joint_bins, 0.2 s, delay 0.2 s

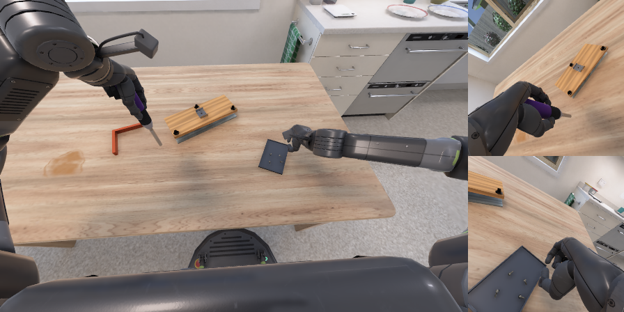R joints 87 65 -108 124 27 -59 98, 465 -245 48, 12 15 -98, 97 -21 8, 1, tips 18 35 106, 18 60 107, 6 43 74, -10 40 66, -22 39 60. L joints 85 48 -52 124 65 -116 69, 435 217 277, -8 5 -100, -98 -19 7, 23, tips 16 -28 124, 23 -66 125, 7 -66 124, -10 -43 56, -22 -42 51. Torso joints 241. Base. Head -3 53. Camera 108 -5 555, 53 -4 -85, -6 -100 0

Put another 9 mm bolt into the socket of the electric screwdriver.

118 114 133 131 129 92 172 4 128 128 128 128 128 128 128 128 128 128 128 128 128 128 128 127 128 127 128 127 129 128 22 128 128 128 128 128 128 128 128 128 128 128 128 128 128 128 130 128 128 128 128 128
